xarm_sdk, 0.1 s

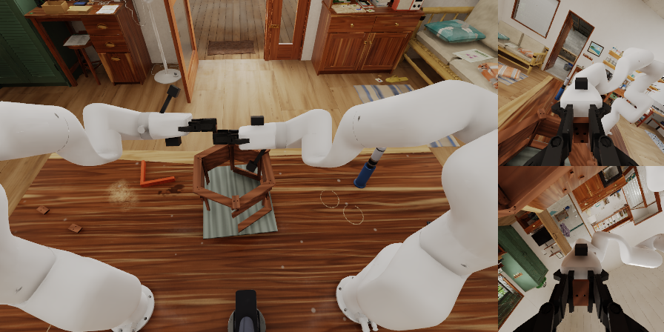R 425 54 325, 1 100 -1, -87 1 50, 36. L 443 94 356, -1 -100 0, -87 1 50, 21. Camera -83 -3 804, 64 -2 -77, -4 -100 0
right.set_servo_cartesian([424.6, 54.0, 325.3, 90.9, 60.1, -179.8])
right.set_gripper_position(345)
left.set_servo_cartesian([442.8, 94.0, 355.6, 89.8, -59.9, -0.1])
left.set_gripper_position(198)

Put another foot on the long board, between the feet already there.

right.set_servo_cartesian([424.5, 54.0, 325.2, 90.9, 60.0, -179.8])
right.set_gripper_position(1)
left.set_servo_cartesian([442.8, 93.9, 355.7, 89.8, -59.9, -0.1])
left.set_gripper_position(0)
